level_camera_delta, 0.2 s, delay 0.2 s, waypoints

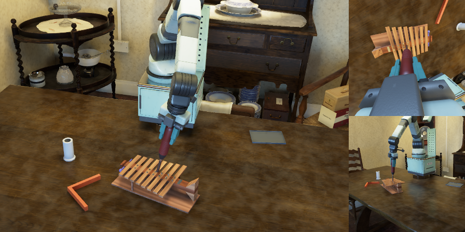R 8 838 1255, -20 97 10, -87 -23 43, 32. Camera 1072, 2 51 86, 100 -4 0

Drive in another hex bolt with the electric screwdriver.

R469490504489500479468
